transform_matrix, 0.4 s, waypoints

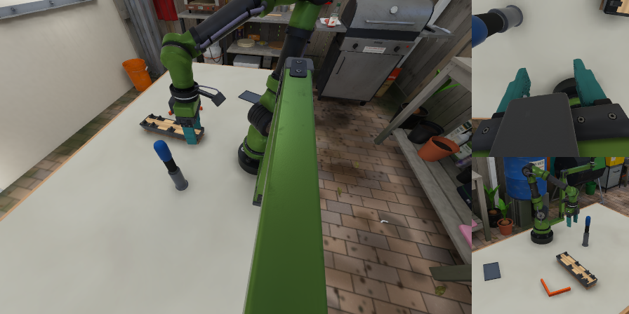R 211 95 196, 5 2 -100, 21 -98 -1, 64. Camera -3 427 540, 14 -60 -78, -97 -23 0
matrix: 0.977 0.207 0.047 0.211 0.207 -0.978 0.018 0.095 0.049 -0.008 -0.999 0.196; gripper: 0.064

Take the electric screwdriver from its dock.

matrix: 0.828 0.558 0.047 0.212 0.557 -0.830 0.033 0.147 0.057 -0.001 -0.998 0.196
